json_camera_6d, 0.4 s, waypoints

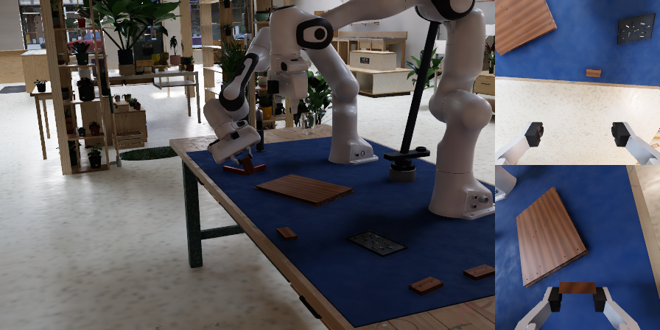R -13 -24 2031, 51 79 -34, -86 48 -18, 36. L 114 -171 1541, 4 96 27, 38 24 -90, 80. Camera 610, -3 -96 -26
{"right": {"position": [-0.013, -0.024, 2.031], "rotation": [-0.018, -0.386, -0.922, -0.861, 0.475, -0.182], "gripper": 0.036}, "left": {"position": [0.114, -0.171, 1.541], "rotation": [0.925, -0.138, 0.353, 0.377, 0.236, -0.896], "gripper": 0.080}}

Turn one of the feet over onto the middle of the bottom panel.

{"right": {"position": [0.031, -0.016, 1.997], "rotation": [-0.158, 0.050, -0.986, -0.746, 0.648, 0.153], "gripper": 0.030}, "left": {"position": [0.138, -0.131, 1.461], "rotation": [0.903, -0.147, 0.403, 0.428, 0.223, -0.876], "gripper": 0.080}}
